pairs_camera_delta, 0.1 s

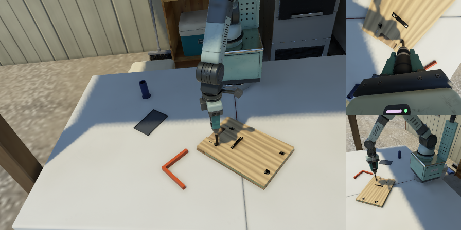R 159 25 1034, 18 72 67, 7 67 -74, 36. Camera 1654, -16 -73 -67

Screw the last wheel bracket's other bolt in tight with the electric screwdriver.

position x=-3 y=+1 z=+0 rotation rx=-0.2 ry=-0.3 rz=+0.5 grip=-36
